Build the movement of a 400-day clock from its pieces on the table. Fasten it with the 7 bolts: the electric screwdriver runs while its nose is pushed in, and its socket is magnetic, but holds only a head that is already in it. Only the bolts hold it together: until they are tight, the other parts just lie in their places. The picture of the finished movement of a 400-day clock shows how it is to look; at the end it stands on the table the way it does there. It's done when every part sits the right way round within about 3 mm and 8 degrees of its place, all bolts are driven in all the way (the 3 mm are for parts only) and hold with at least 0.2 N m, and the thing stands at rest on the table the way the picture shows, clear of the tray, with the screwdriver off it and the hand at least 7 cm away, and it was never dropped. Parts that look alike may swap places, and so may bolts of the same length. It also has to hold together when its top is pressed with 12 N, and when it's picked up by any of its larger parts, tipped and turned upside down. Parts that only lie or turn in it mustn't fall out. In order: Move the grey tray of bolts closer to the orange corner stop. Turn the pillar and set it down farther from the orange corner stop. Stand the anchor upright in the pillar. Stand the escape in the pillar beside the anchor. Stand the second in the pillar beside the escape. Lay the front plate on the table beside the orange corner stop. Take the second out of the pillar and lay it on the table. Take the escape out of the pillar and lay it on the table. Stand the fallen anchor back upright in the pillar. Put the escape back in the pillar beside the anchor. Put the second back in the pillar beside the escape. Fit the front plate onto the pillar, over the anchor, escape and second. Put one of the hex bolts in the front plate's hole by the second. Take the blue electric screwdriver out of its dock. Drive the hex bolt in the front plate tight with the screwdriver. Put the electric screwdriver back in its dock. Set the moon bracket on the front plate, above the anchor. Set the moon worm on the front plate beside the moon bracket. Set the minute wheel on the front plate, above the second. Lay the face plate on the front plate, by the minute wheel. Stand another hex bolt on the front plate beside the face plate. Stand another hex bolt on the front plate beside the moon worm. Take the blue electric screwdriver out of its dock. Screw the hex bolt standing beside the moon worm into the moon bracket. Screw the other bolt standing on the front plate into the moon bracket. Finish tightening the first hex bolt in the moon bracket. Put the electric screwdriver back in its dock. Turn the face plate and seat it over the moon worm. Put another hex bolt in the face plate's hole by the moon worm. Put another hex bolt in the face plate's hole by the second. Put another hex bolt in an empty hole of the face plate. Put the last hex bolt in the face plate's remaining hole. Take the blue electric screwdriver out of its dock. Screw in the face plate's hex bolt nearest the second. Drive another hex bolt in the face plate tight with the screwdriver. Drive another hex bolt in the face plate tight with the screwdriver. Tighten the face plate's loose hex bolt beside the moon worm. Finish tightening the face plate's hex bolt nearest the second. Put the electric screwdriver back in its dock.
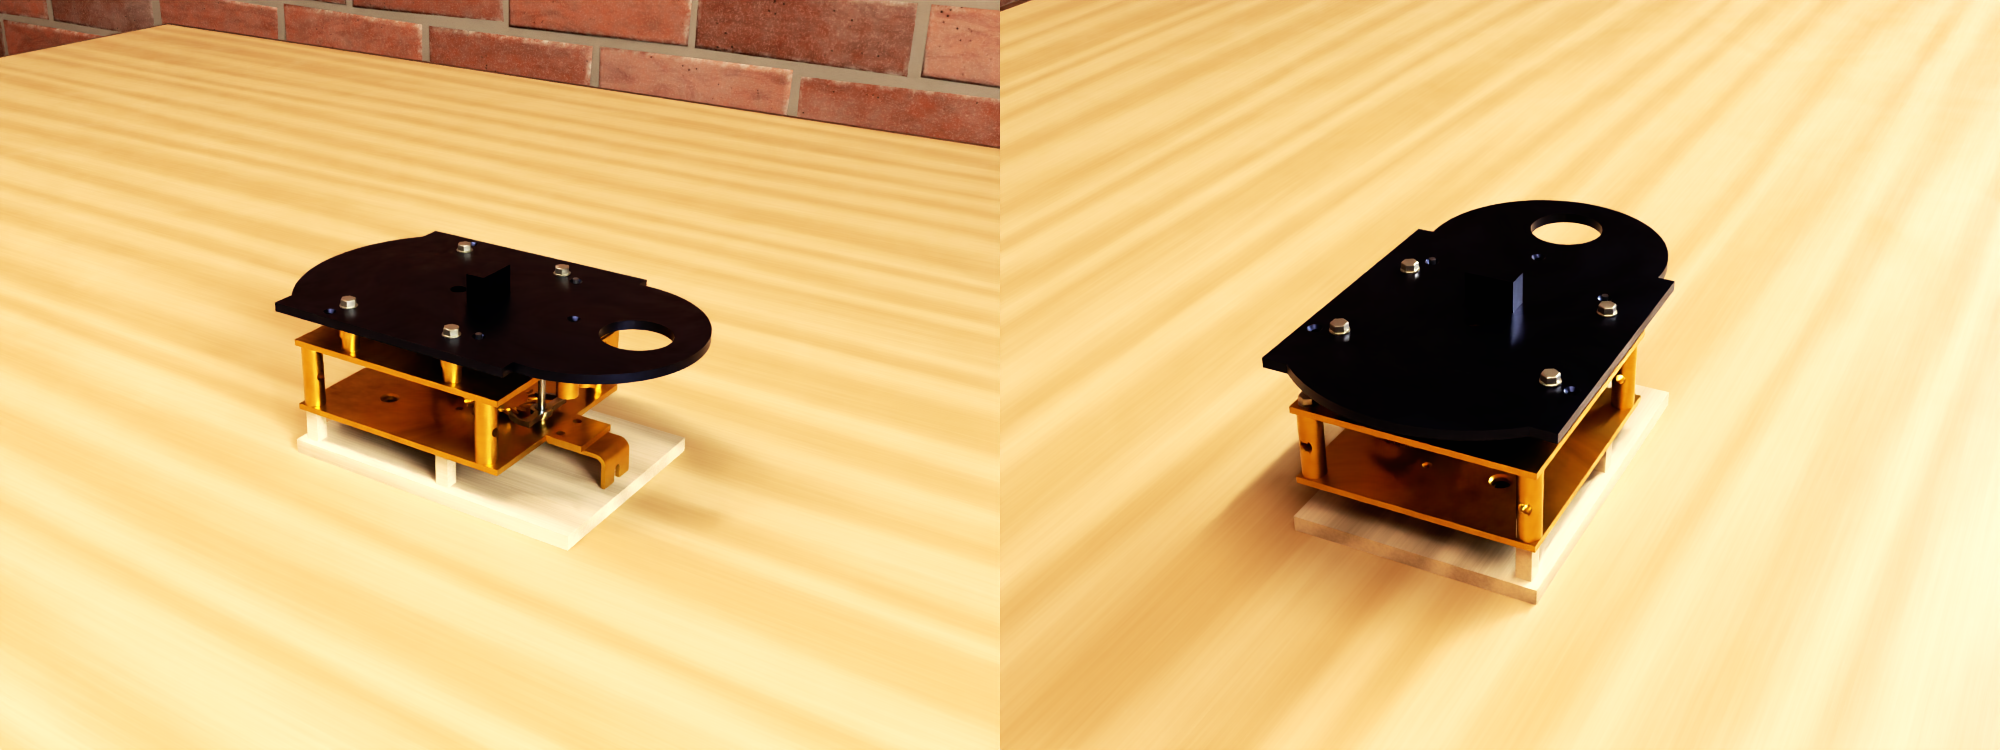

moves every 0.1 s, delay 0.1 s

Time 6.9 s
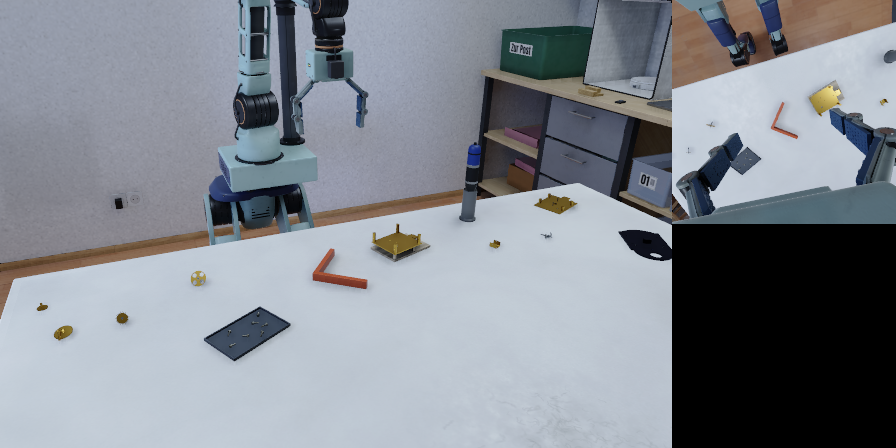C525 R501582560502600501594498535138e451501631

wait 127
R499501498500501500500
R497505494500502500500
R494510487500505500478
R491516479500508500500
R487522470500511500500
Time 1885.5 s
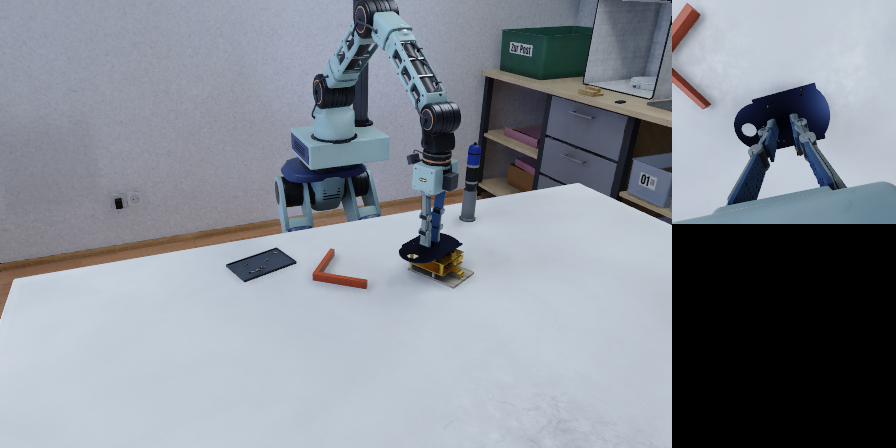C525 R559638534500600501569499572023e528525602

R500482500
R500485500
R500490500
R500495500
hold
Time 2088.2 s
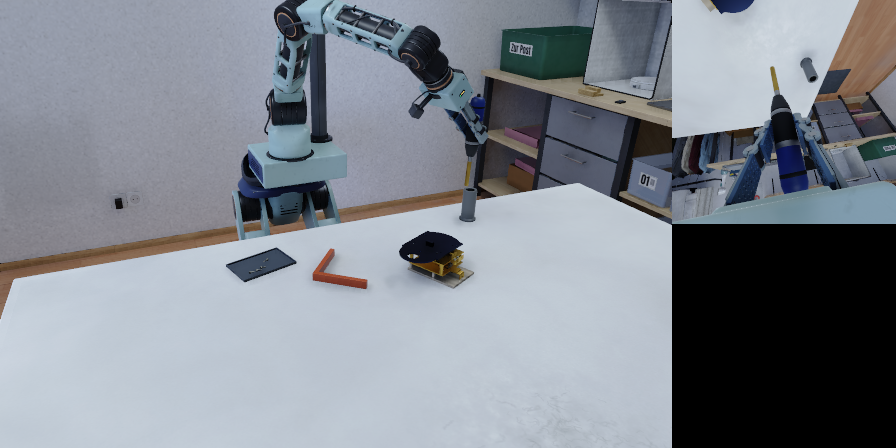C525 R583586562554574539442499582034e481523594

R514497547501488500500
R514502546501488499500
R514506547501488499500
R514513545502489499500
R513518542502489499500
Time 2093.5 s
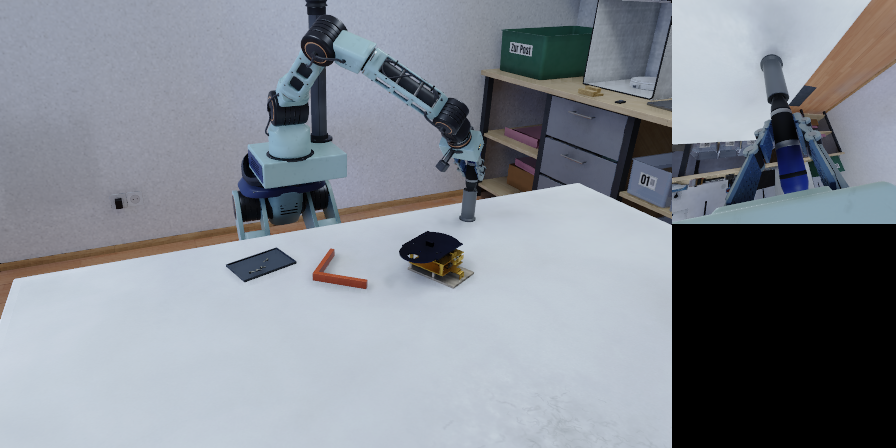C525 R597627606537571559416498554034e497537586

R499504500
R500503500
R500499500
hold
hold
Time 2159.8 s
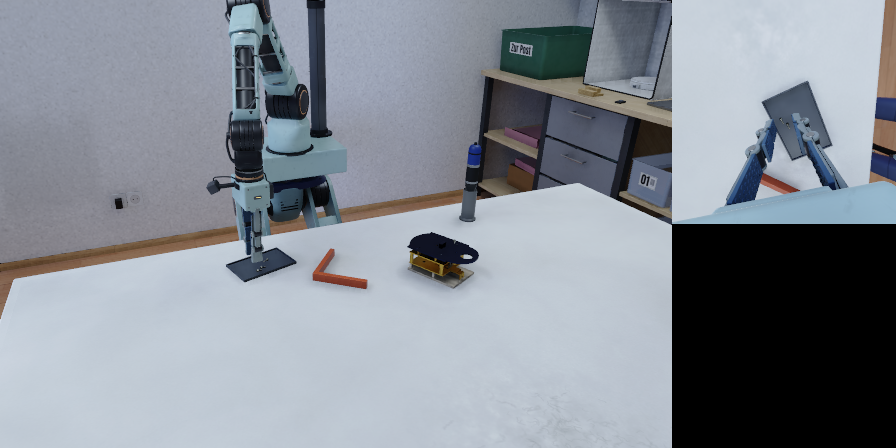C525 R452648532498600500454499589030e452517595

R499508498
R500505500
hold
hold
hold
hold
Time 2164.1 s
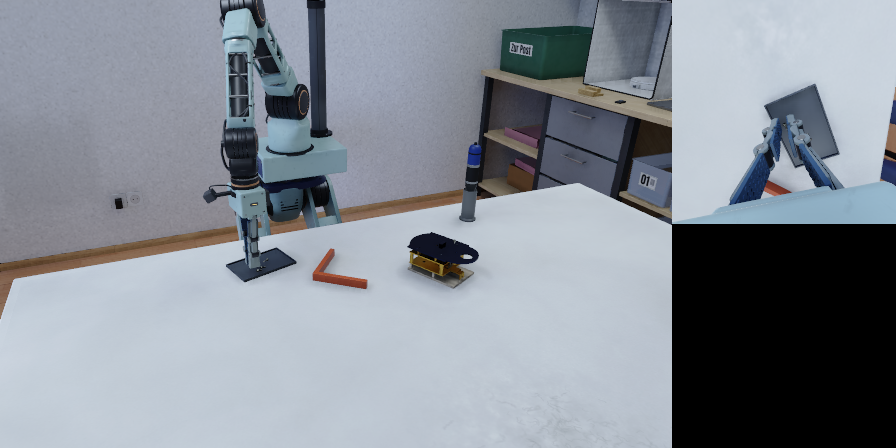C525 R451652530500600497451503587012e448520593

R501509500499496499500
R500507499499498500500
R499504499
R500502501
hold
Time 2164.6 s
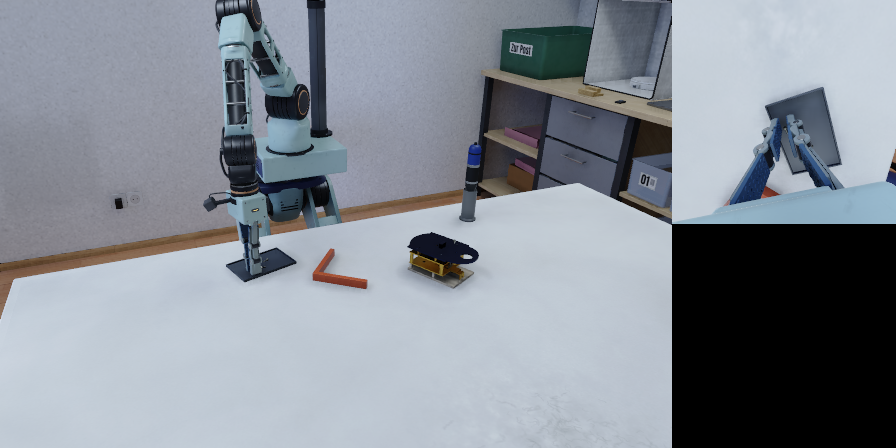C525 R451656530502600495445506583012e446522592

hold
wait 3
R500502500
R500504500
R500504500
R500500500
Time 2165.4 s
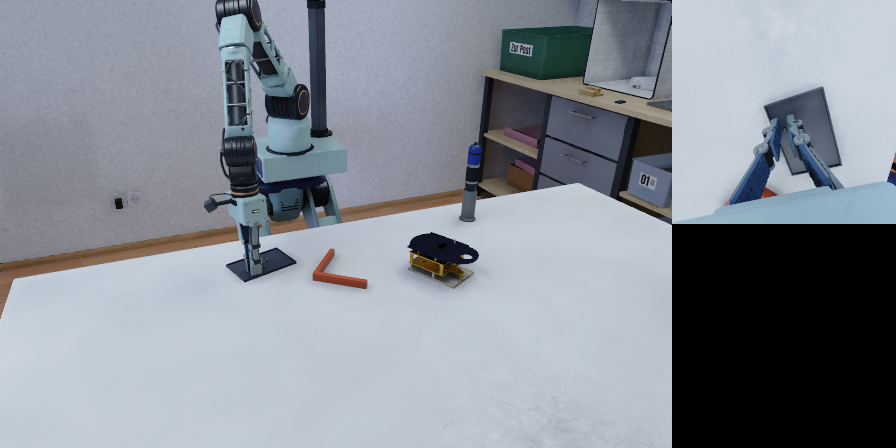C525 R451657530502600495445505584012e446522591

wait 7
R500501500
hold
hold
hold
hold
R500501500500500500488
hold
hold
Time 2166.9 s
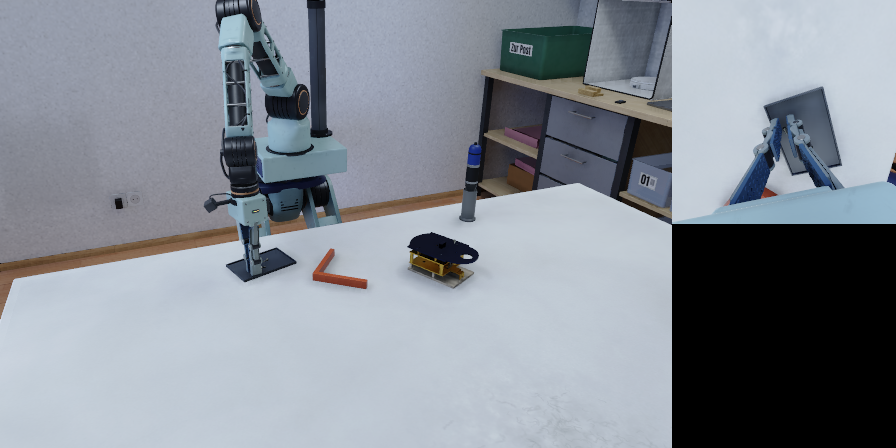C525 R451657530502600495445505584012e446522591

hold
hold
hold
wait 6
R500498500
R500492500e500492500
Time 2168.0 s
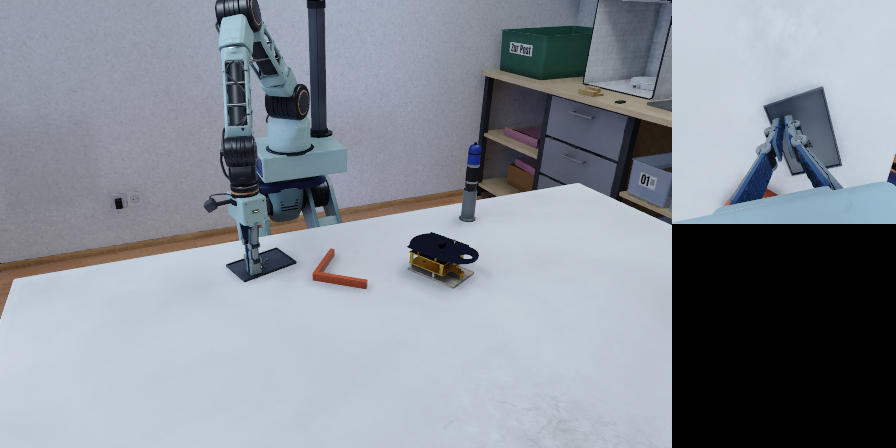C525 R451657530502600495445505584006e446522591

R500485500e500485499
R500483500e500482499
R500487500
R500493500
hold
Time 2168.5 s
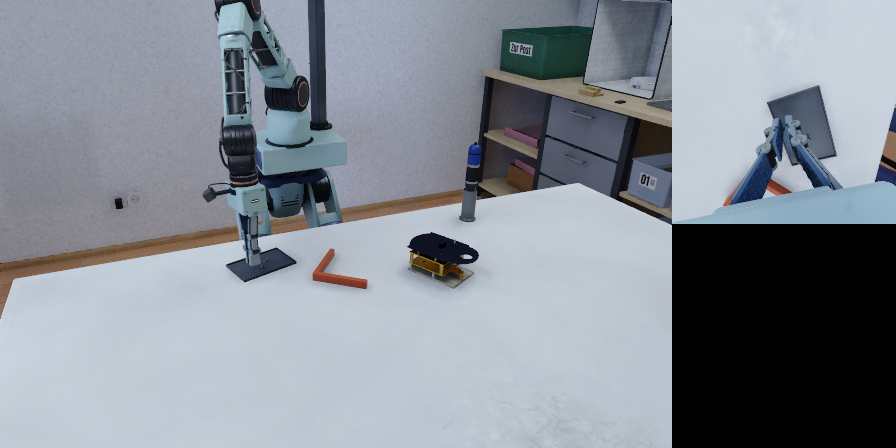C525 R451650530502600495445505584006e446515592

hold
hold
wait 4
R502499502501499501500
R506497505502499502500
R512493511505497505500
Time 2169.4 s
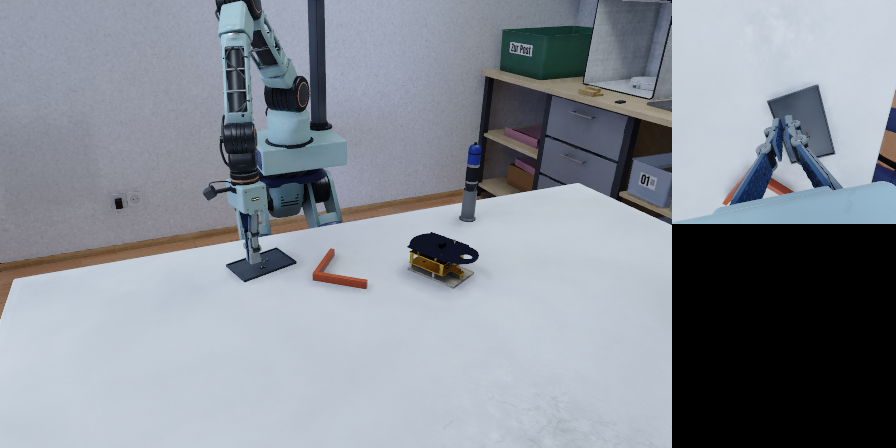C525 R452650531501600496445504583006e446515592

R520489519508494508500
R526486525510491513500
R528483530510489519500
R527482528508488524500
R525480522504486527500
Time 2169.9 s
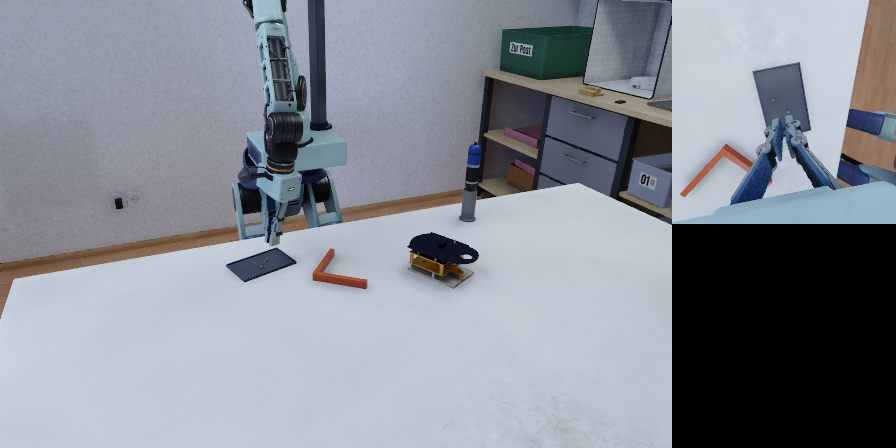C525 R464642543478597509435478573006e462511594

R524480512499485528500
R524481502493484527500
R528482493487483524500
R533483487483483520500
R538485484481482516500
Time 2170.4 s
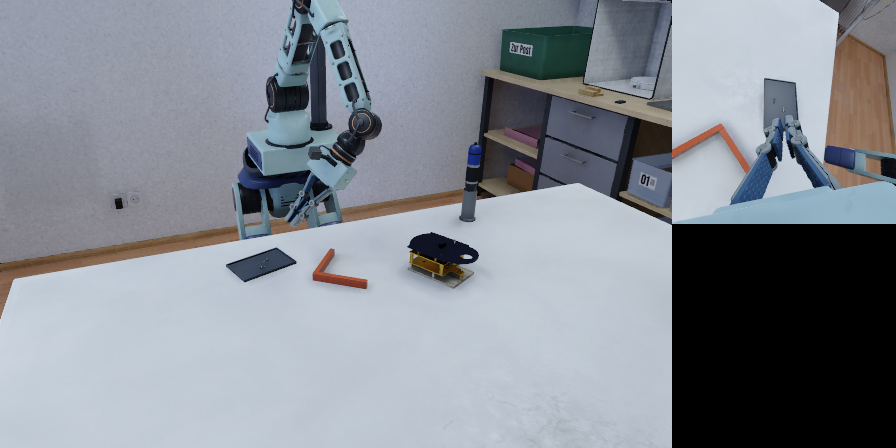C525 R477632546438578490433454559006e490510600

R542488483480482511500
R545491484481482507500
R547493487482483504500
R549495491483483502500
R550496494484484499500
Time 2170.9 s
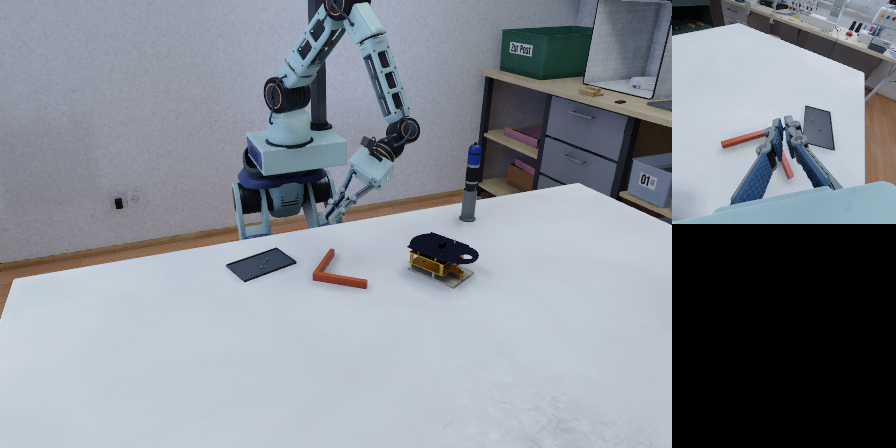C525 R500626538435553445424461552006e510515607

R551497497485484497500
R550499499486484496500
R549501503487484496500
R549502506489484495500
R548504510490485494500e518513509
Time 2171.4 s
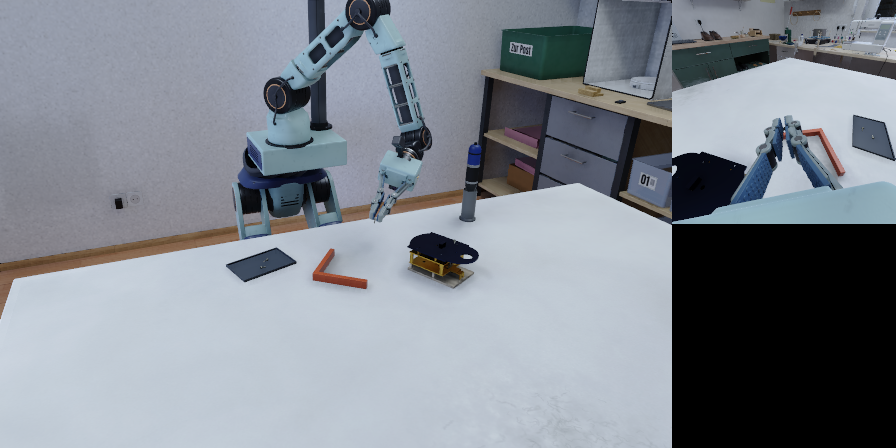C525 R527625538458536417409477536006e524522615

R547505512491485493500
R546507514492485493500
R544509516493485493500
R539512515494487493500
R532515514495489494500
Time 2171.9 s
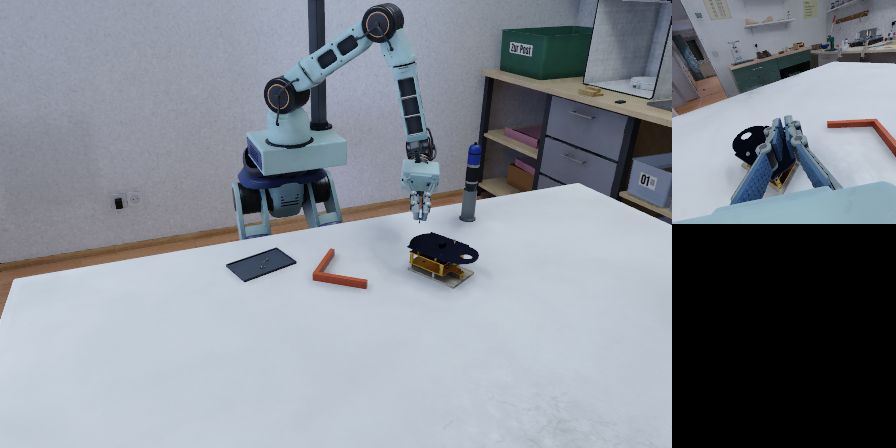C525 R555630545490524403401494509006e534530620

R524517511496492495500
R514517507498495497500
R506515502499497499500
R502511501
R500506501
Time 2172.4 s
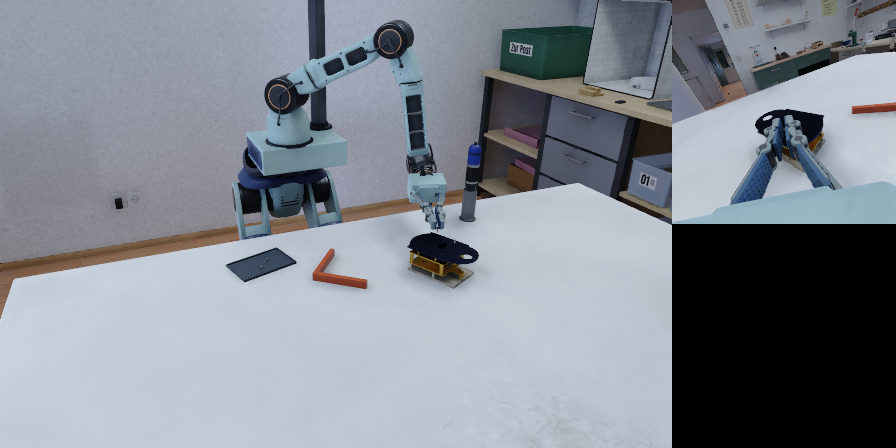C525 R564638549502518402400501498006e542540623

R500502500
hold
hold
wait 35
R500501500
R500502500
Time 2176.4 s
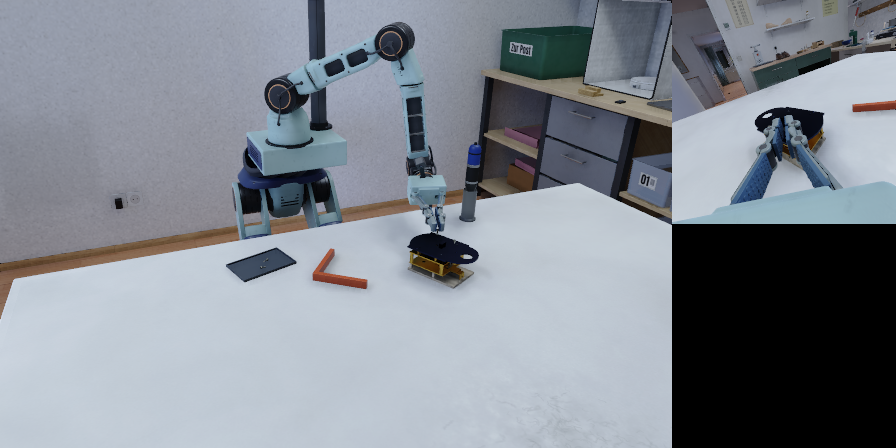C525 R564639549502519402400501498006e542541623

R500502500
R500502499
hold
hold
hold
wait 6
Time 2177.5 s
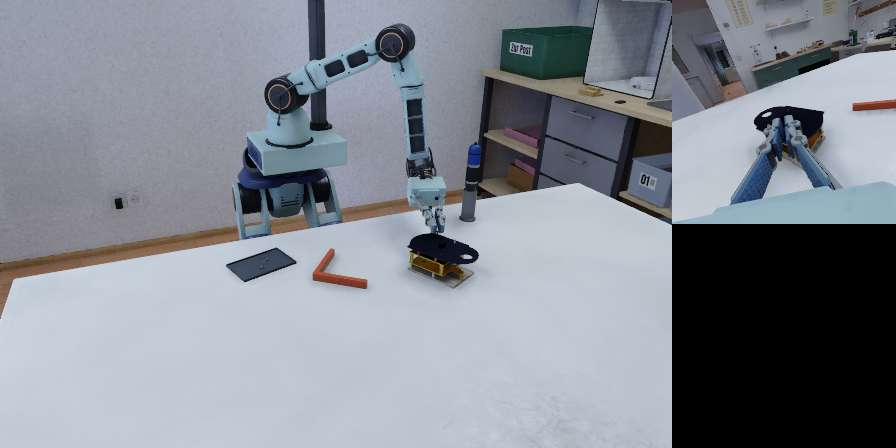C525 R564640549502519402400501498006e543542622

R500500500500500501500
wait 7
R501500500
R501500500501501499500
hold
hold
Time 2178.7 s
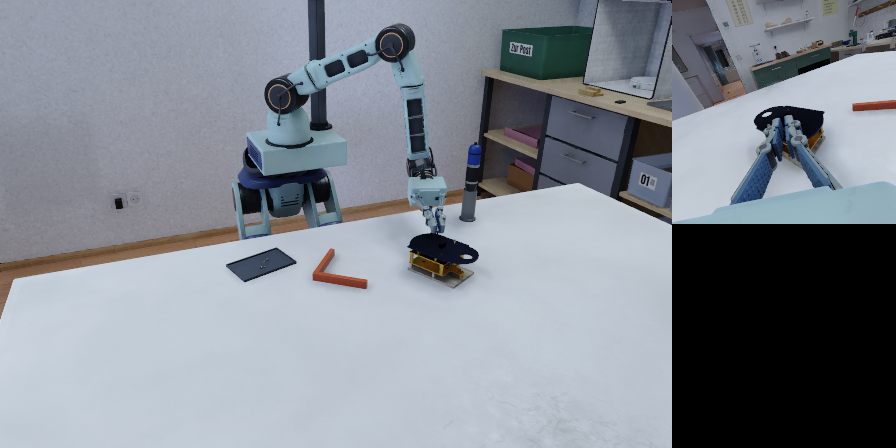C525 R564640549502519402400500498006e543542622

hold
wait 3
R500501500
R500502500
R500504500
R500505500
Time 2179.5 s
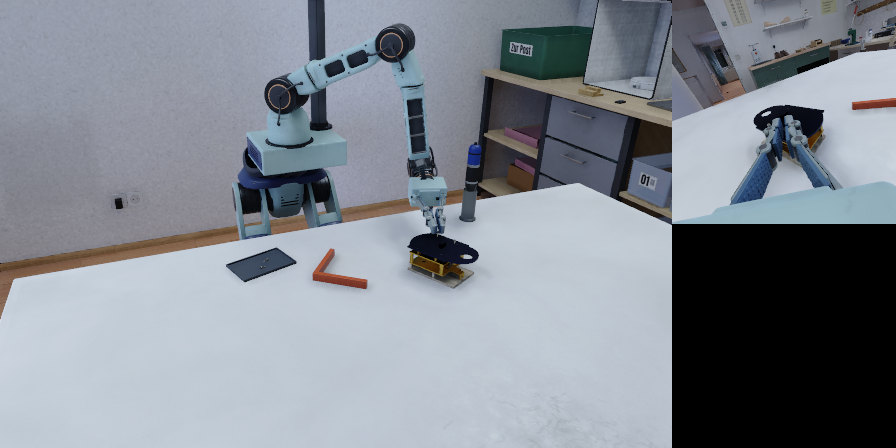C525 R564641549501519402400501499006e543542622

R500505500
hold
hold
hold
hold
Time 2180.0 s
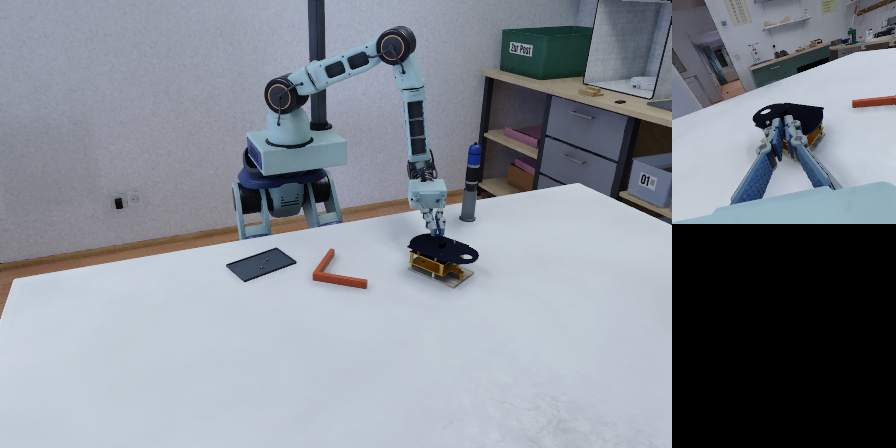C525 R564642549501519402400501499006e543544622

hold
R500500500500500500515
R500500500500500500505
hold
hold
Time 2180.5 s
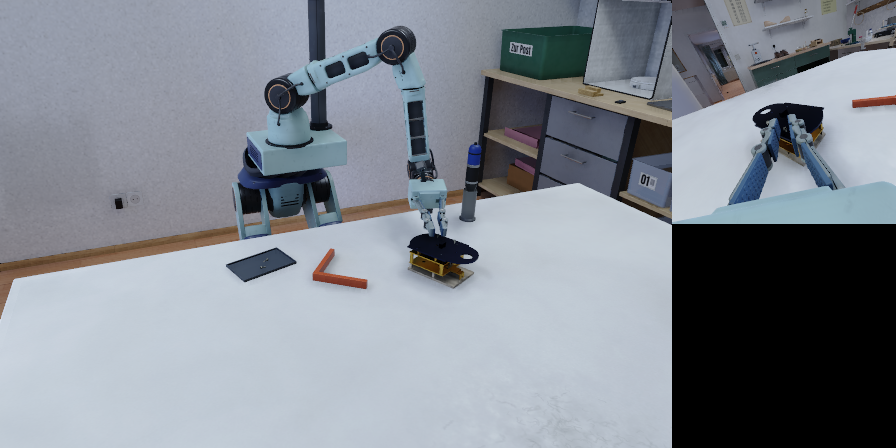C525 R564642549501519402400501499013e543544622

hold
hold
R500500500500500500503
hold
hold
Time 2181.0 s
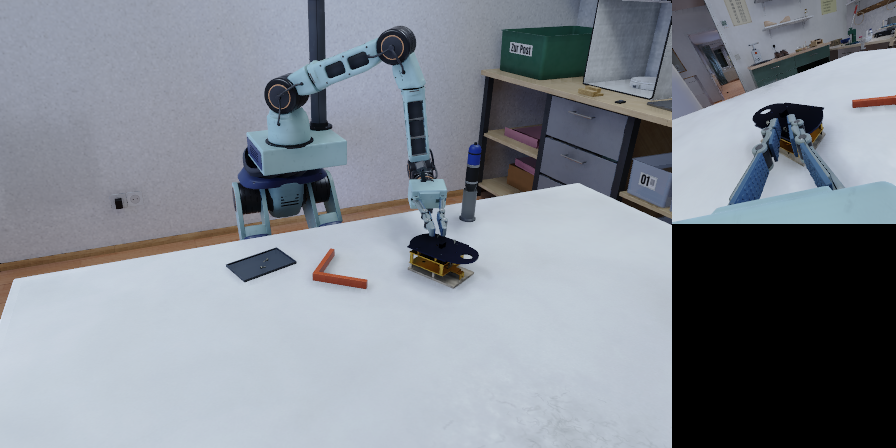C525 R564642549501519402400501499014e543544622

R500499501
R500498503
R500495506
R499492508
R500491509
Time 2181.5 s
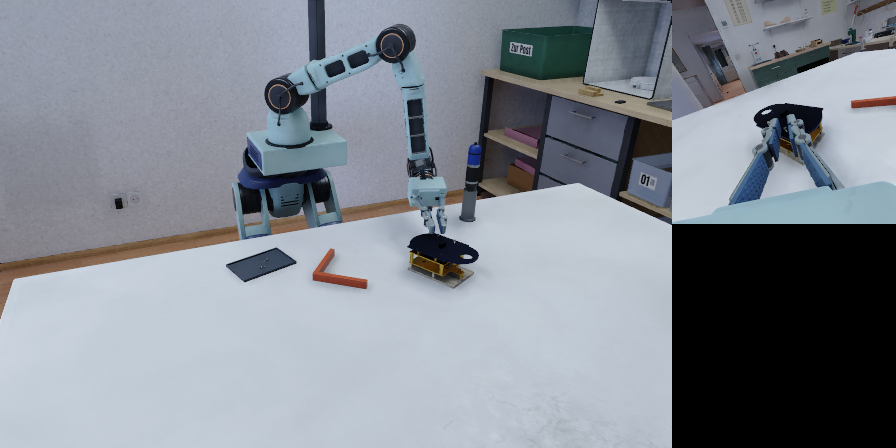C525 R564641551501520402400501499014e543543623

R500491509
R500493508
R500495506
hold
hold
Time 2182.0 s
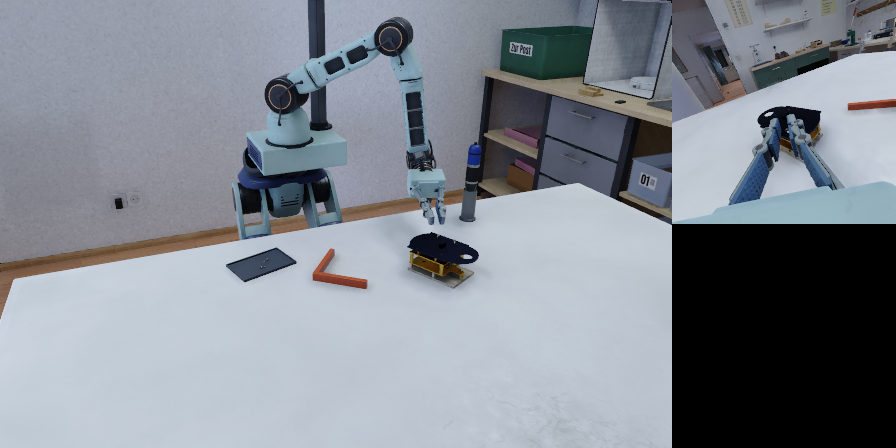C525 R564637555501520402400501499014e542539625

R500500500
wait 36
R496499498500501500500
R492497496501502501500
R484494492503505503500
R477491488504508505516
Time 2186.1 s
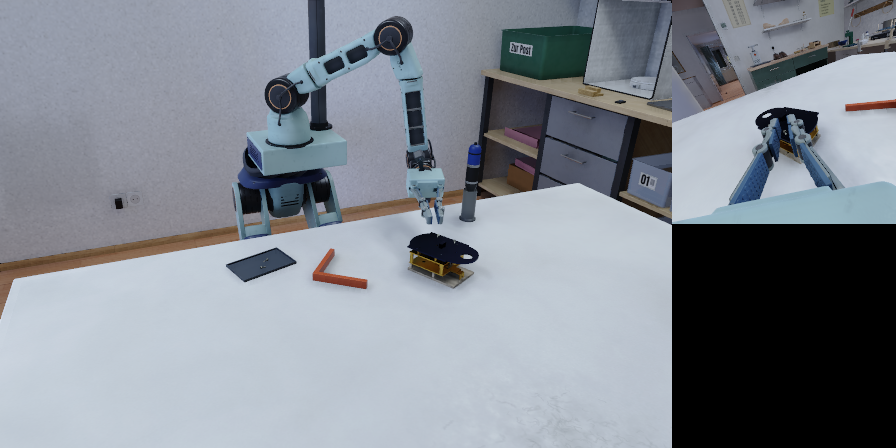C525 R562636554499520402400500501014e541538625

R468488484504511506500
R462488483505513506500
R456488483507515507500
R455490485508515507500
R454491487508515507500
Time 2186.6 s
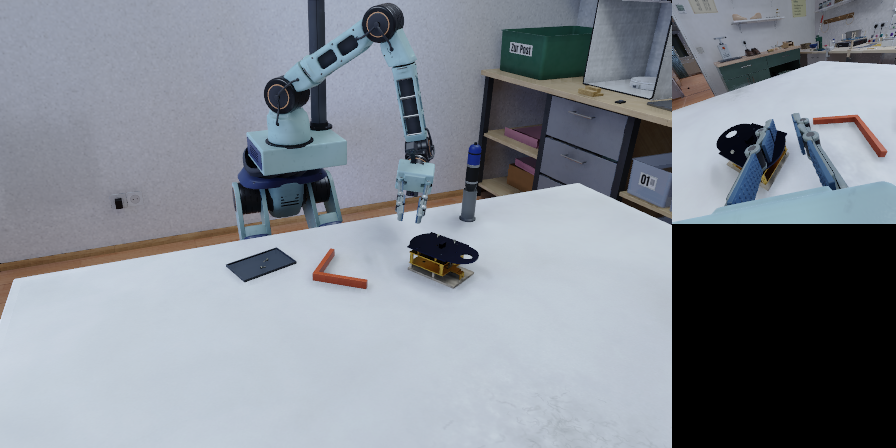C525 R547631547480527406402490518030e533528620

R454493489509515506500
R453495491510515505500
R452496493511516504500
R453498497512516504500
R453498500514516503500
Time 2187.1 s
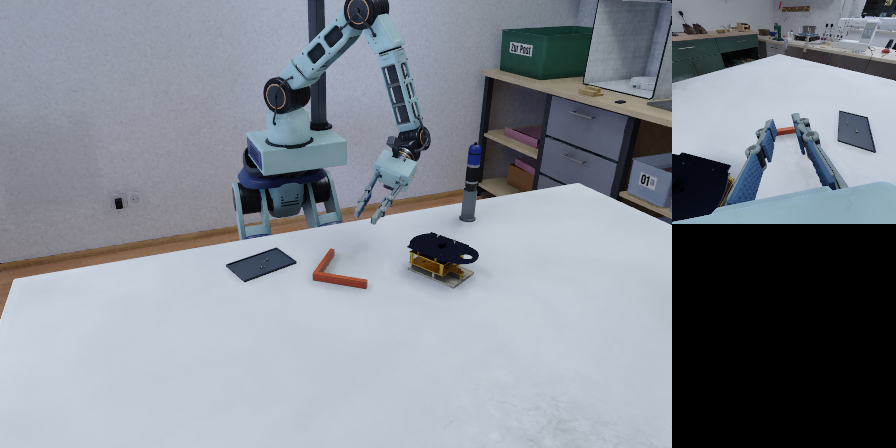C525 R519626541449540424414473543030e522520613

R453499504515517501500
R452500506516517499500
R454503509517517497500
R456506511518518494500
R458508513519518491500
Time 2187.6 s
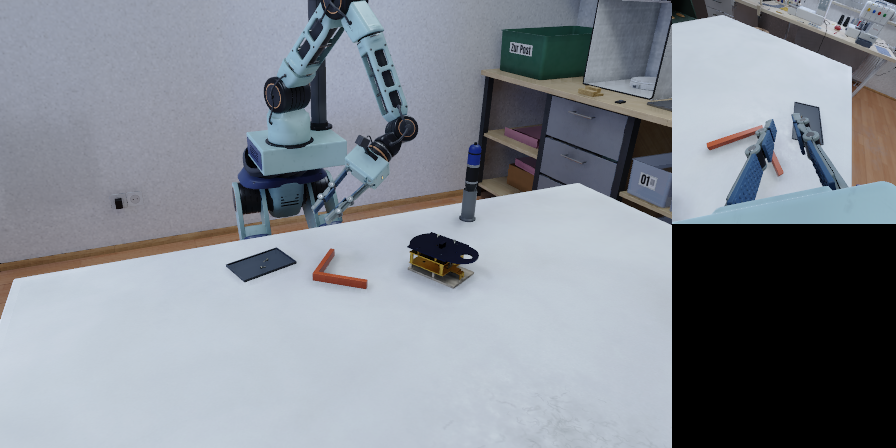C525 R494626543430557456430457557030e507514606

R461510514518518487500
R465512512516518483500
R469513508515517480500
R473515501511516476500
R475516494506515473500
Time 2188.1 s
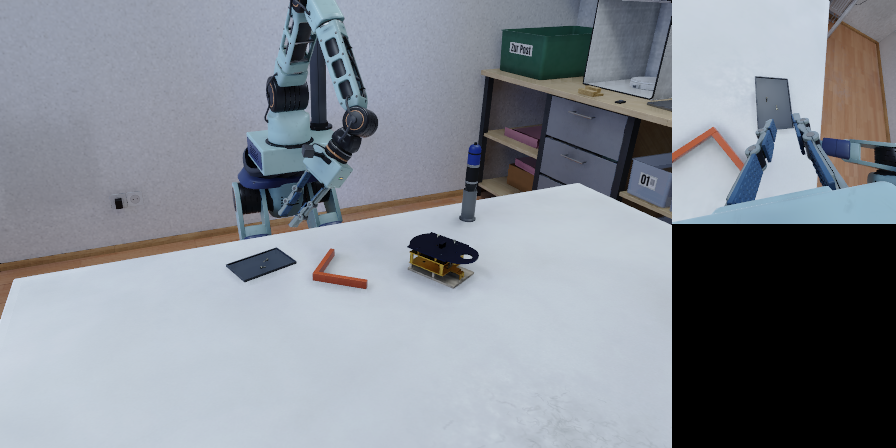C525 R475631548439579497438454563030e486510599

R475516485500514473500
R473517476495513474500
R474519474493510478500
R476520475491508483500
R483521481492506489500
